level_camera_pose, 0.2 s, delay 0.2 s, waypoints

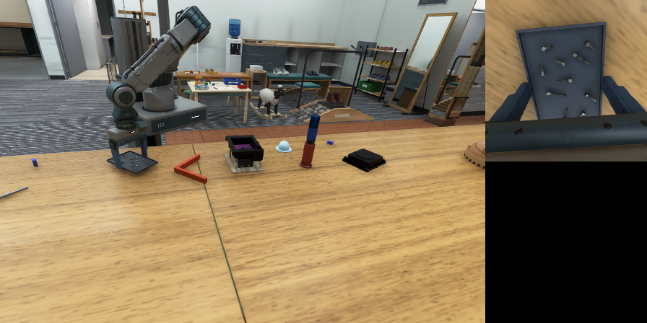R -362 427 776, 0 100 0, -51 0 -86, 96. Base. Camera 458, 3 47 88, 100 -6 0
R410607444500600500449500414096 B500500500

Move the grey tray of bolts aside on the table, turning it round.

R410606447500600500437500423086
